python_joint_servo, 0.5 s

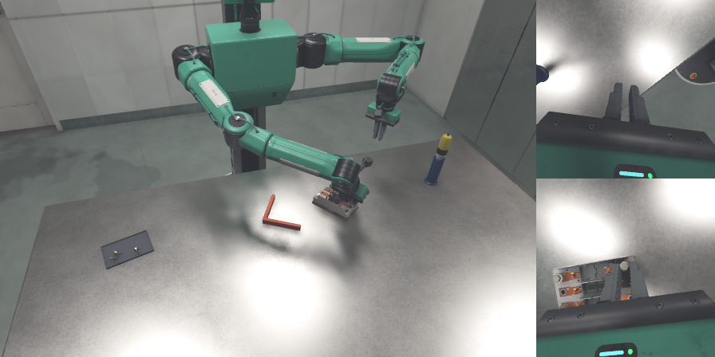R joints 77 -14 -85 36 -76 79 101, 635 223 54, -29 38 -88, 81 58 -2, 14. L joints 83 81 -81 125 90 -92 -10, 434 401 153, 0 0 -100, -81 -58 1, 11. Torso joints 559. Base. Camera 1457 -287 943, -74 19 -65, 25 97 -1
right.servo_j([1.351, -0.253, -1.484, 0.632, -1.319, 1.379, 1.768])
right.gripper.move(0.014)
left.servo_j([1.441, 1.415, -1.416, 2.187, 1.568, -1.604, -0.182])
left.gripper.move(0.011)
torso.move(0.559)
base.move(0.000, 0.000, 0.000)

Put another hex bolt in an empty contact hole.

right.servo_j([1.342, -0.256, -1.487, 0.622, -1.321, 1.374, 1.758])
right.gripper.move(0.009)
